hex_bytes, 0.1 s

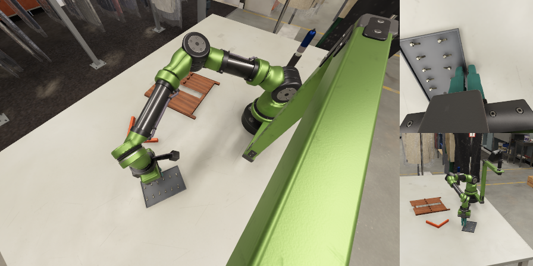R -157 508 106, 1 100 0, -42 0 91, 9. Camera 528, 0 88 48, 100 0 0

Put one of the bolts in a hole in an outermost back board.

7F97EE7AF7FF8007C6E57
